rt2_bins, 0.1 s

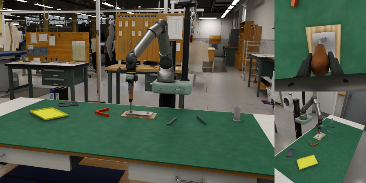R 535 -171 169, 0 -1 -100, -100 0 0, 34. Base. Camera 2296 301 532, -95 -23 -20, -24 97 1

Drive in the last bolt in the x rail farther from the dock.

0 128 128 128 128 128 128 254 128 128 128
